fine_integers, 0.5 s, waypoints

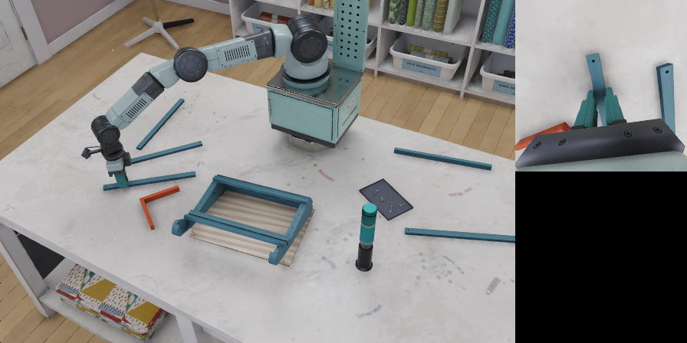R 518 -446 21, 0 0 -100, -77 -64 0, 18. Camera 1338 678 1272, -59 -41 -69, -51 85 -7
51843,-44643,2096,28402,-13407,59,1826

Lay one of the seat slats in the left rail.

51672,-43423,6465,25659,-18175,16,0
